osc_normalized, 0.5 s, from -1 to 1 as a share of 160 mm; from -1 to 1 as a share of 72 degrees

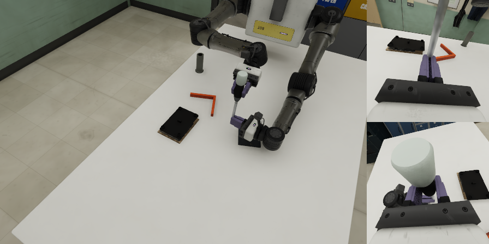R 684 32 249, 91 -2 -41, -2 -100 1, 31. L 688 39 94, -10 -99 0, -99 10 -1, 3. Base. Camera 1404 203 865, -58 -33 -74, -50 87 0

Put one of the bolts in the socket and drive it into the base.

[0.002, 0.002, 0.007, 0.000, 0.000, 0.000, 0.99, -0.001, 0.001, 0.003, -0.002, 0.005, 0.000, 0.90, 0.000, 0.000, 0.000]
